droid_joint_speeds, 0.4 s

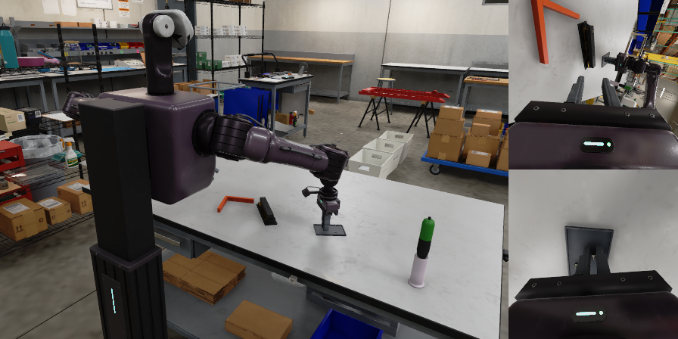R joints 67 38 -80 57 -76 -13 154, 567 -308 15, 0 0 -100, 74 67 0, 10. L joints 77 82 -109 124 -12 13 -30, 435 137 170, 37 -78 -50, 22 -45 86, 32. Torso joints 725. Base. Camera -654 -758 719, 79 51 -35, 55 -84 2

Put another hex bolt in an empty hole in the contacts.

[0.00, 0.01, 0.00, 0.01, -0.01, 0.00, 0.01, 1.00, 0.00, 0.00, 0.00, 0.00, 0.00, 0.00, 0.00, 0.71, 0.000, 0.000, 0.000, 0.000]
